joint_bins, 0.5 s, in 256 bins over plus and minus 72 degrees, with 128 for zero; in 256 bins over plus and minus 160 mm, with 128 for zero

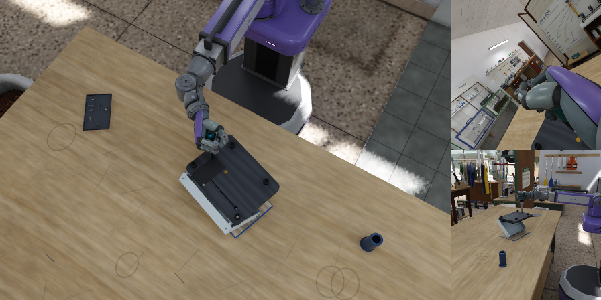R joints -5 93 36 91 -50 -4, 665 250 336, -4 100 -2, 99 4 10, 0, tips 36 65 102, 18 32 74, 6 29 74, -8 26 69, -19 27 71. Torso joints 545. Base. Camera 1023 477 1300, -33 -22 -92, -53 85 -2

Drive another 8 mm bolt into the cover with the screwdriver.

128 128 128 128 128 128 0 128 128 128 128 128 128 128 128 128 128 128 128 128 128 128 128 128 128 128
